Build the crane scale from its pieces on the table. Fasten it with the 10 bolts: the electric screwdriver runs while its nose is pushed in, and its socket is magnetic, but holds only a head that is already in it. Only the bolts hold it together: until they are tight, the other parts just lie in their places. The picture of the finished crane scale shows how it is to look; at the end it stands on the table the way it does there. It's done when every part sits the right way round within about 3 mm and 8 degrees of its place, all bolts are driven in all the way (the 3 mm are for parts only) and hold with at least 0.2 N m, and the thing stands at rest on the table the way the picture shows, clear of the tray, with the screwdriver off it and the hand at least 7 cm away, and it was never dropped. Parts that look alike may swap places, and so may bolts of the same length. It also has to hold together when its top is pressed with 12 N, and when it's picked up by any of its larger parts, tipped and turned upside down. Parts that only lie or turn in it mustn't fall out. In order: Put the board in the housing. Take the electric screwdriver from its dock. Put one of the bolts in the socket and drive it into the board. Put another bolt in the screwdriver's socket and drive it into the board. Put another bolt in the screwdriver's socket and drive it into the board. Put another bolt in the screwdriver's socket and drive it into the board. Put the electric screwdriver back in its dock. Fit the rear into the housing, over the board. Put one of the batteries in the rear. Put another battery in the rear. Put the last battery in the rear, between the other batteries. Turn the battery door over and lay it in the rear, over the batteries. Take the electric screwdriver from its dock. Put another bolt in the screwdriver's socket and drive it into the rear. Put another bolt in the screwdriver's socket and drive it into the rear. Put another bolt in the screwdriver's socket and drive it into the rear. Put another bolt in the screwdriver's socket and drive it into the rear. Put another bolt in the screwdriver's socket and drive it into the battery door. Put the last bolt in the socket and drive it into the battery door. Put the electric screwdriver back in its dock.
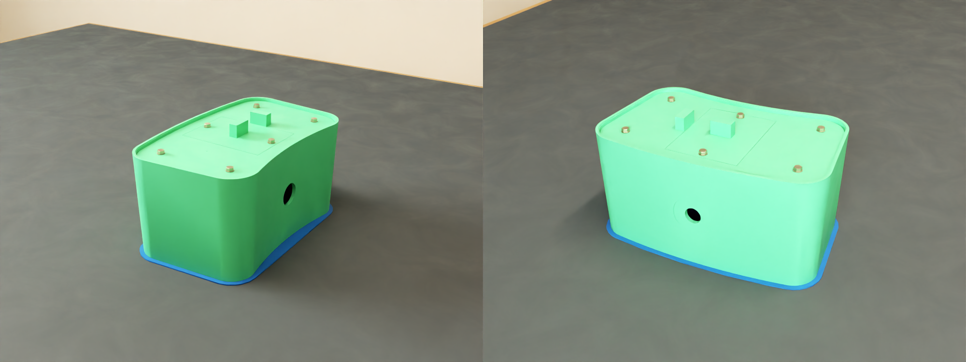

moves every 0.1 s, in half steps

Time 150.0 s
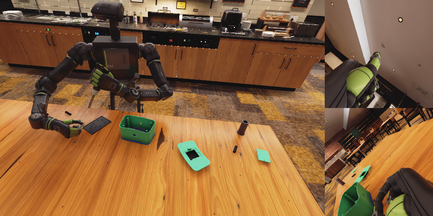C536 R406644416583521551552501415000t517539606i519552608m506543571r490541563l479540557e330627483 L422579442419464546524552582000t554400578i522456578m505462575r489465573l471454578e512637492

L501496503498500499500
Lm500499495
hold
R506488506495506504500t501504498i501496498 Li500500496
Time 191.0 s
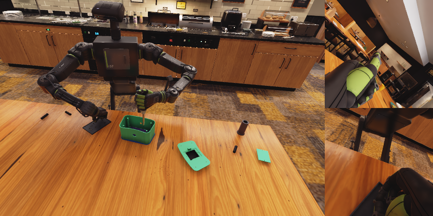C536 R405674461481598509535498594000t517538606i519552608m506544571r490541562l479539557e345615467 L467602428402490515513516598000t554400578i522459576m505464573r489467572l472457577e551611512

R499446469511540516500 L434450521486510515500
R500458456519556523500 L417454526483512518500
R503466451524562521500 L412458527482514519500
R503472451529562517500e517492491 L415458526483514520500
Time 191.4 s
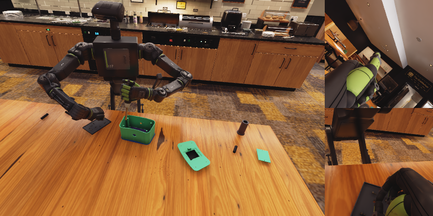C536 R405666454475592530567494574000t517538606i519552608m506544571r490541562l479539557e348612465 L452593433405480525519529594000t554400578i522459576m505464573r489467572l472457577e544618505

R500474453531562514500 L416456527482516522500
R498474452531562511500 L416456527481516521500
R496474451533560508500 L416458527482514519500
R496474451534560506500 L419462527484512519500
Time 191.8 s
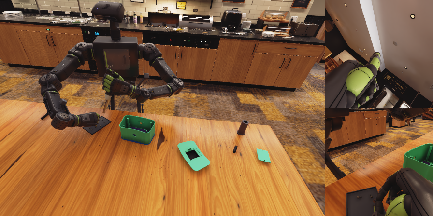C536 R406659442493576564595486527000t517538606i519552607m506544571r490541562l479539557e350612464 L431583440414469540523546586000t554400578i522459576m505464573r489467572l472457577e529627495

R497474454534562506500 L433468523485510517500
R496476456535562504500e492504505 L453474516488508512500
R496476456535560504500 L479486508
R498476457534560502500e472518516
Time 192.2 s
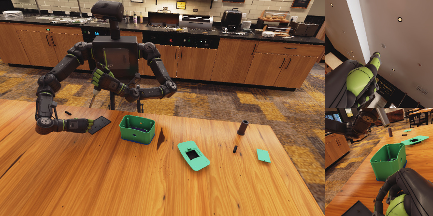C536 R406654433521559578598488483000t517538606i519552607m506544571r490541562l479539557e348613466 L423578442419465546524553581000t554400578i522459576m505464573r489467572l472457577e518629490

R498476460535562500500e460534528 L502500504500500500500
R497474461534562497500
R496474460531562491500e451538543
R495476462529562487500e451546552
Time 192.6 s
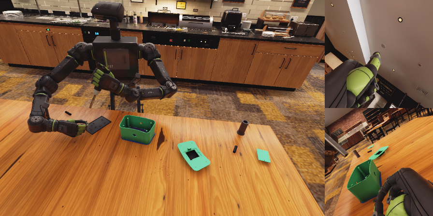C536 R406648422563535569575497433000t517538606i519552607m506544571r490541562l479539557e337621474 L423579442419465546524553582000t554400578i522459576m505464573r489467572l472457577e518630490

R493476465526562483500
R495480474521550484500e464536549
R500490488510526492500
R503496499502508497500
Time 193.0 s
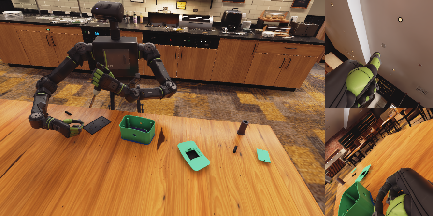C536 R406644416583521551552500415000t517538606i519551607m506544571r490541562l479539557e329628483 L423579442419465546524553582000t554400578i522459576m505464573r489467572l472457577e518630490

hold
hold
hold
hold
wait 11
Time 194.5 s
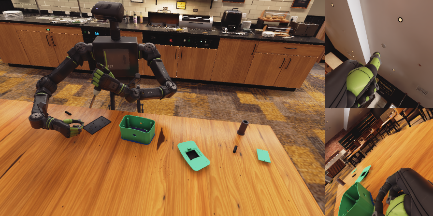C536 R406644416583521551552500415000t517538606i519551607m506544571r490541562l479539557e329628484 L423579442419465546524553582000t554400578i522459576m505464573r489467572l472457577e518630490

R509484505496500507500t501504499i501497499
R517462510490498517500t501507497i501494497m500500498r499501498l500501498
R526446515485498526500t501509495i501492495m500500497r499500497
R531440518483498529500r500500497l500500498
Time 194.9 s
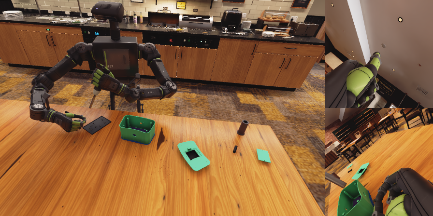C536 R409638418580533550553501415000t518539606i520551608m506544569r490541561l479540555e326623483 L423579442419465546524553582000t554400578i522459576m505464573r489467572l472457577e518630490

R531440518485498529500t501510495i501491495m500500497r500501497l500500498
R528444516486498527500i499491494m500500497r500501497l500501498
R516462512489498519500l500501498
R508482507t503509495m500500497r500501498l500501498
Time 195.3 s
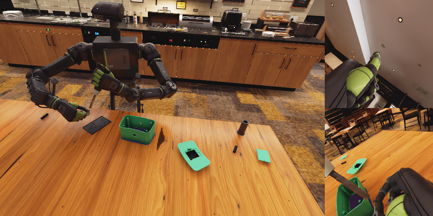C536 R414628421571553547554502416000t517539606i519551608m506544565r490542557l478541553e323613480 L423579442419465546524553582000t554400578i522459576m505464573r489467572l472457577e518630490

Ri502491494m500501498l500501498
hold
Rm500501499
hold
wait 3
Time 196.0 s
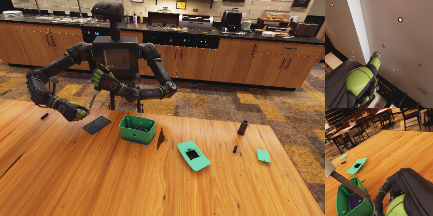C536 R414628421571553547554502416000t517539606i519551608m506545563r490543556l478542551e323612480 L423579442419465546524553582000t554400578i522459576m505464573r489467572l472457577e518630490

hold
hold
hold
Rt502510494
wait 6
R502496504501504498500
R506490506506516497500
R508488507511522497500
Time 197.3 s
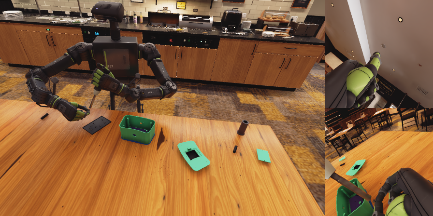C536 R415627421574551544549504413000t517539606i519551608m506545563r490543556l478542551e322612481 L423579442419465546524553582000t554400578i522459576m505464573r489467572l472457577e518630490

R506486506506514497500
R504490505
R502494504
R501494503
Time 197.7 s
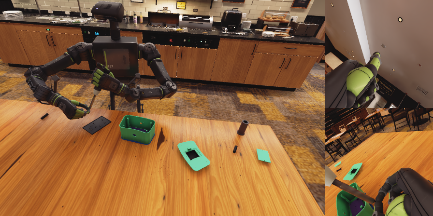C536 R415625421577549541544506410000t517539606i519551608m506545563r490543556l478542551e320611483 L423579442419465546524553582000t554400578i522459576m505464573r489467572l472457577e518630490

R498494503500498496500
R499494502502498489500e502508501
R502498501502496480500
R503500502503494476500
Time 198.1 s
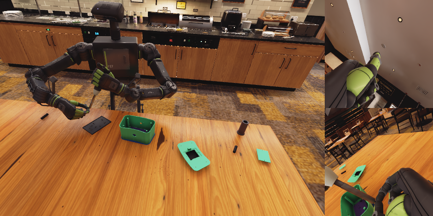C536 R415625422580542543546503411000t517539607i519551608m506545563r490543556l478542551e321614483 L423579442419465546524553581000t554400578i522459576m505464573r489467572l472457577e518630490

R505502503504494474500
R503500502503496479500
R503500502503498488500
hold
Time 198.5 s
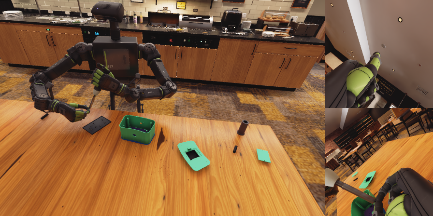C536 R416625422584529546549498413000t517539607i519551608m506545563r490543556l478542551e323620484 L423579442419465546524553582000t554400578i522459576m505464573r489467572l472457577e518630490

hold
hold
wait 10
Rt502508495i502493495r500501499
Rt502506497i501495497
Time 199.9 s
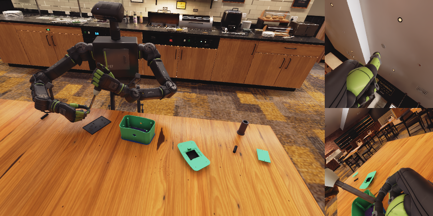C536 R416625422584528546549498413000t518539607i519551608m506545563r490543556l478542551e323620484 L423579442419465546524553581000t554400578i522459576m505464573r489467572l472457577e518630490

R500500500t501505497i501496497
R499502502t501504498i501497498
R497506501t500503498i500498498m500500501r500499501l501500501
R495512497m500499502r500499502l501499502
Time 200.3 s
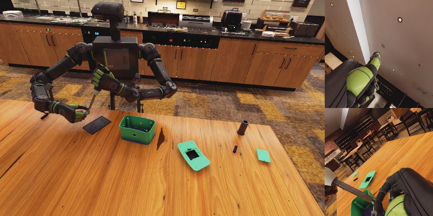C536 R415626421584528546549498413000t519539606i519551608m506545563r490543556l478542551e323621484 L423579442419465546524553581000t554400578i522459576m505464573r489467572l472457577e518630490

R495512497i500498499m500499503r500499503
R498506499t499501499m500499503r500499503l500499502
Rm500500503l500499502
Rm500500503r500499502
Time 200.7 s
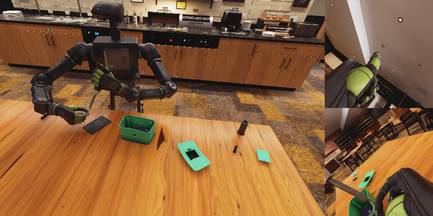C536 R415628420584528546549498413000t518539606i519550607m506544567r490542560l478540554e324622484 L423579442419465546524553582000t554400578i522459576m505464573r489467572l472457577e518630490

Rl500500502
Rm500500502r500500502
R501498503
hold
Rt500501500m500500501l501499501
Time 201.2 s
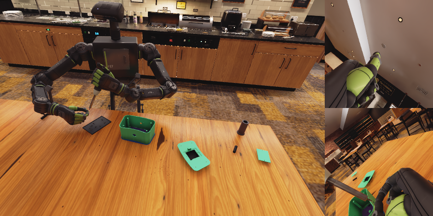C536 R414628421584528546549498413000t518540606i519550607m506543569r490541562l479539556e324622485 L423579442419465546524553582000t554400578i522459576m505464573r489467572l472457577e518630490

hold
hold
hold
hold
hold
hold
hold
hold
Rm500500501
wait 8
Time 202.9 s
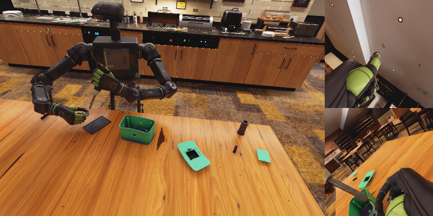C536 R414628421584528546549498413000t518540606i519550607m506543570r490541562l479539556e324622485 L423579442419465546524553582000t554400578i522459576m505464573r489467572l472457577e518630490

hold
hold
hold
hold
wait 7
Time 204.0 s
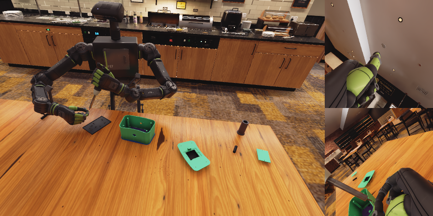C536 R414628421584528546549498413000t518540606i519550607m506543570r490541562l479539556e324622485 L423579442419465546524553582000t554400578i522459576m505464573r489467572l472457577e518630490

hold
hold
hold
hold
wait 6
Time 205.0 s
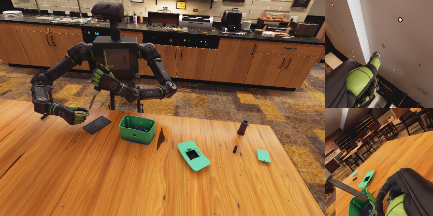C536 R414628421584528546549498413000t518540606i519550607m506543570r490541562l479539556e324622485 L423579442419465546524553582000t554400578i522459576m505464573r489467572l472457577e518630490

hold
hold
hold
hold
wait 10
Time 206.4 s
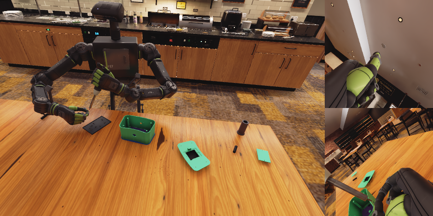C536 R414628421584528546549498413000t518540606i519550607m506543570r490541562l479539556e324622485 L423579442419465546524553582000t554400578i522459576m505464573r489467572l472457577e518630490

R503502502499496506500 L510496506499500497500
R510512499497488517500 L525494513502498492500
R515518498494484526500 L543504518509498485500
R517520499493484528500 L552524522513496478500
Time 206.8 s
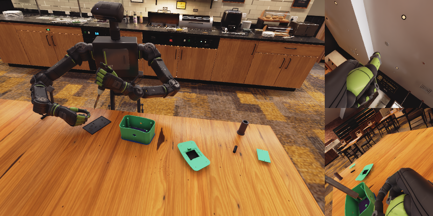C536 R416631420577538552555502417000t518540606i519550607m506543570r490541562l479539556e327619480 L428579444416468544526548584000t554400578i522459576m505464573r489467572l472457577e526627493

R515520498493484528500 L554540523515496474500
R515520498490482529500e529470466 L551546521516496472500
R514520499490482529500t500501499 L549544520516496472500
R514522499491484527500 L551542521516496472500
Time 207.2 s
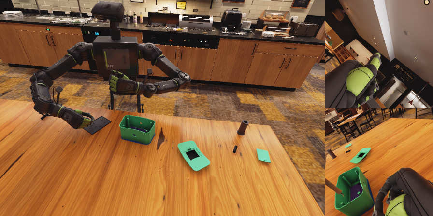C536 R418636420562554557564508423000t518540606i519550607m506543570r490541562l479539556e333614473 L437589447410478538530533590000t554400578i522459576m505464573r489467572l472457577e542619504

R514522499491484527500 L546548520516498472500
R514522499490484529500 L538564518512498477500
R514522499490484529500 L525578513507498483500
R514522496491482527500 L510588506
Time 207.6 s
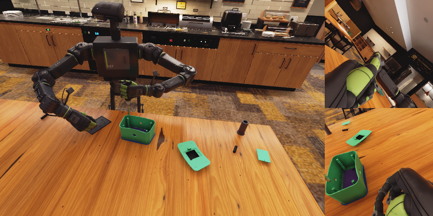C536 R421642419541569559570518431000t518540606i519550607m506543570r490541562l479539556e340609468 L447602451406490534532517593000t554400578i522459576m505464573r489467572l472457577e551612513

R514522496491482527500 L499586502
R513524498491484527500 L495576501
R513522498488484528500 L496552502
R514522499486482527500 L498522503
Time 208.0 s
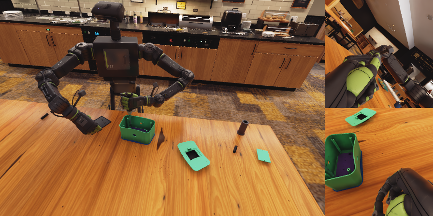C536 R423649418518579558573529439000t518540606i519550607m506543570r490541562l479539556e350606463 L447621451406491534532515593000t554400578i522459576m505464573r489467572l472457577e548620514

R513524501487484525500 L501502503499500497500
R511526502490484524500
R506522501491488520500
R502510501494494510500
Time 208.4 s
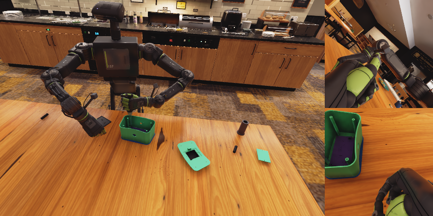C536 R425655417495585553575538445000t518540606i519550607m506543570r490541562l479539556e358603460 L448622451406492534532515593000t554400578i522459576m505464573r489467572l472457577e548620514

L496496502
hold
hold
hold
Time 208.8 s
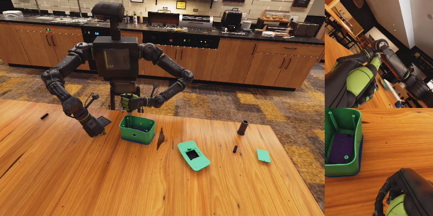C536 R425656417492586551574539446000t518540606i519550607m506543570r490541562l479539556e358603460 L447622451406492534532515593000t554400578i522459576m505464573r489467572l472457577e548620514

hold
hold
hold
hold
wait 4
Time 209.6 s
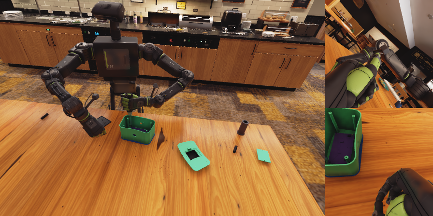C536 R425656417492586551574539446000t518540606i519550607m506543570r490541562l479539556e358603460 L447622451406492534532515593000t554400578i522459576m505464573r489467572l472457577e548620514

hold
hold
hold
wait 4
L499498502
